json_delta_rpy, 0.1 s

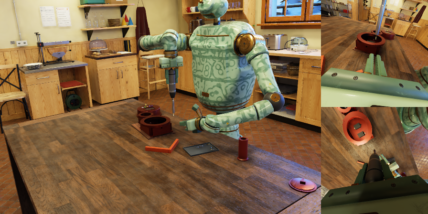R 400 31 313, 0 0 -100, -94 33 0, 36. L 392 99 101, 8 -97 -23, -100 -8 -3, 7. Base. Camera 1232 1223 615, -51 -81 -29, -83 55 -6

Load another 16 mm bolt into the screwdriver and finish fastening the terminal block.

{"right": {"position": {"x": -0.6, "y": -22.7, "z": -3.2}, "grip": 0.23}, "left": {"position": {"x": -1.1, "y": 4.0, "z": -2.4}, "rotation": {"roll": 4.3, "pitch": -0.1, "yaw": -6.0}, "grip": 0.08}}
